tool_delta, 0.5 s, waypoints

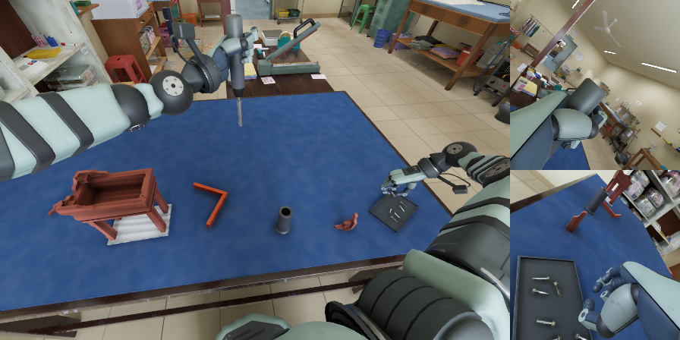R 453 558 389, -2 99 -10, -98 0 20, 6, tips 15 26 90, 15 53 92, 6 36 62, -8 34 55. L 16 128 441, 98 -12 15, 16 7 -98, 0, tips 30 -55 86, 17 -30 60, 5 -30 59, -7 -26 55. Base. Head -23 48. Camera 1361, 0 75 67, 100 0 0

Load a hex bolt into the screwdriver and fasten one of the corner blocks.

R509500499501500492499t500500500i500500500m500500499r500500500 L501500500500499500500t499494496i501493485m501492486r499489488 B500500500 E501500
